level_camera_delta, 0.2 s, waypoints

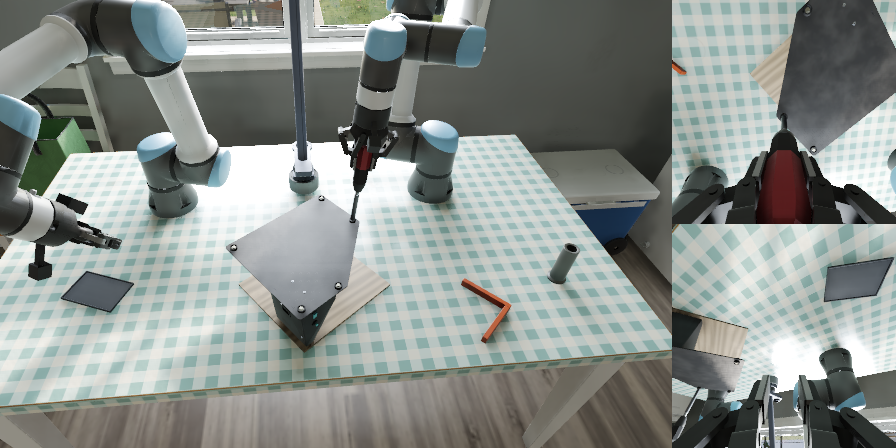R -451 586 597, 23 82 53, -91 -1 41, 29. L 67 548 820, -10 99 3, -99 -10 -4, 33. Camera 1638, 1 67 74, 100 -1 0

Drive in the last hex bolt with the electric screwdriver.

R500500500 L493502502498500496467
